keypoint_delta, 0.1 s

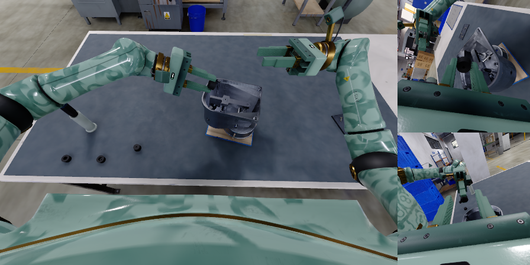R 172 256 358, -100 1 2, 2 19 98, 44. L 30 324 331, 93 37 -3, -36 89 -28, 27. Base. Head 1 62. Camera 1355, 0 89 46, 100 0 0

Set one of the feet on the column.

R489502500501497500501497500 L525490509525438509500481493 B500500500
